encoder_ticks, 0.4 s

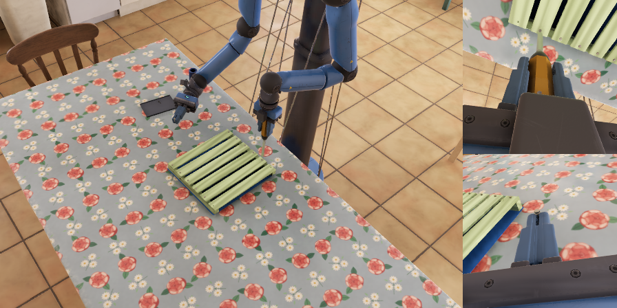R joints 16 -8 58 112 -51 46, 467 -160 90, 84 50 -19, 51 -86 1, 2. L joints -9 -24 129 0 -104 24, 279 184 205, 0 0 -100, 26 -97 0, 29. Torso joints 826. Base. Camera 1132 1090 1414, -41 -54 -74, -81 59 2
2228,1962,2703,3326,1473,2568,2,1944,1770,3515,2047,860,2324,29,826,0,0,2048

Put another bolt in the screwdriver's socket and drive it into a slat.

2201,1973,2679,3381,1485,2534,0,1944,1770,3516,2048,859,2323,0,826,0,0,2048
